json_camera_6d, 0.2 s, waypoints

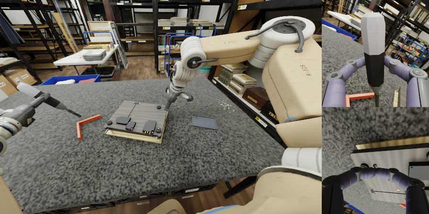R 39 -3 582, -18 53 83, -44 71 -55, 0, tips 0 -8 129, 0 6 130. L -484 -37 441, -17 -60 79, 85 -49 -19, 25, tips 0 20 145, 0 -21 146. Base. Head -28 39. Camera 1260, 0 -77 -63
{"right": {"position": [0.039, -0.003, 0.582], "rotation": [0.880, 0.465, -0.100, -0.439, 0.711, -0.550], "gripper": 0.000, "thumb": [0.000, -0.008, 0.129], "index": [0.000, 0.006, 0.130]}, "left": {"position": [-0.484, -0.037, 0.441], "rotation": [-0.499, -0.637, -0.588, 0.850, -0.491, -0.190], "gripper": 0.025, "thumb": [0.000, 0.020, 0.145], "index": [0.000, -0.021, 0.146]}, "base": [0.000, 0.000, 0.000], "head": [-0.482, 0.681]}

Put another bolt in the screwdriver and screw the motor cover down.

{"right": {"position": [0.012, -0.002, 0.573], "rotation": [0.969, 0.216, 0.123, -0.122, 0.843, -0.524], "gripper": 0.000, "thumb": [0.000, -0.005, 0.128], "index": [0.000, 0.002, 0.128]}, "left": {"position": [-0.456, -0.045, 0.444], "rotation": [-0.553, -0.665, -0.503, 0.833, -0.447, -0.325], "gripper": 0.011, "thumb": [0.000, -0.009, 0.131], "index": [0.000, 0.023, 0.119]}, "base": [0.000, 0.000, 0.000], "head": [-0.482, 0.680]}
